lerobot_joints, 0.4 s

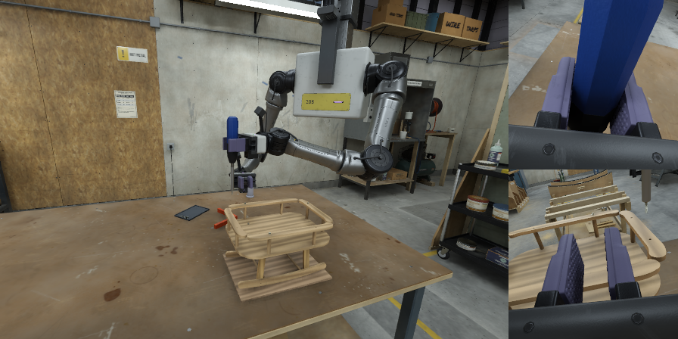R joints -5 20 -18 96 138 -29 61, 470 -142 253, 71 69 16, 70 -72 0, 22. L joints 37 4 -60 91 -35 -39 -115, 587 -127 408, 88 -47 -1, -47 -88 0, 32. Torso joints 540. Base. Camera 1154 319 519, -82 -51 -25, -54 84 3
{"right_j1.pos": -4.8, "right_j2.pos": 20.3, "right_j3.pos": -17.6, "right_j4.pos": 96.0, "right_j5.pos": 137.7, "right_j6.pos": -29.2, "right_j7.pos": 61.3, "right_grip.pos": 23, "left_j1.pos": 36.9, "left_j2.pos": 4.3, "left_j3.pos": -60.2, "left_j4.pos": 91.5, "left_j5.pos": -35.0, "left_j6.pos": -38.7, "left_j7.pos": -115.4, "left_grip.pos": 34, "t1.pos": 540.2, "forward.pos": 0.0, "left.pos": 0.0, "turn_left.pos": 0.0}

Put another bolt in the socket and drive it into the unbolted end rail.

{"right_j1.pos": -5.0, "right_j2.pos": 19.2, "right_j3.pos": -17.0, "right_j4.pos": 95.7, "right_j5.pos": 137.6, "right_j6.pos": -28.9, "right_j7.pos": 60.3, "right_grip.pos": 23, "left_j1.pos": 35.5, "left_j2.pos": 2.8, "left_j3.pos": -57.4, "left_j4.pos": 81.4, "left_j5.pos": -42.5, "left_j6.pos": -29.6, "left_j7.pos": -108.9, "left_grip.pos": 21, "t1.pos": 540.4, "forward.pos": 0.0, "left.pos": -0.1, "turn_left.pos": 0.0}
